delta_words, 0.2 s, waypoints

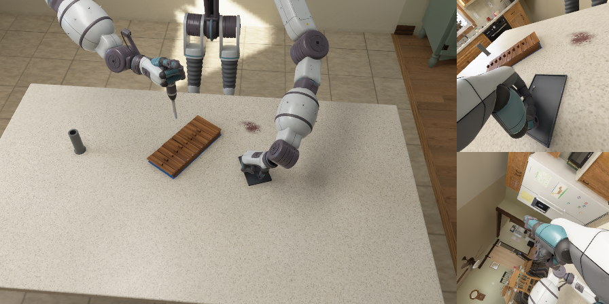R -105 865 1051, 98 -6 18, 18 3 -98, 0, tips 85 117 98, 32 44 79, 7 43 72. L 110 1374 1007, -1 100 -1, 86 0 -51, 0, tips 24 -49 133, 28 -65 135, 9 -54 84. Base. Camera 1376, 1 77 63, 100 -1 0

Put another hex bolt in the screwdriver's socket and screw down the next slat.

R away 1 tipaway 0t498501500i500502496m500504497 L right 0 tipaway 0t500499500i500501500m500500501
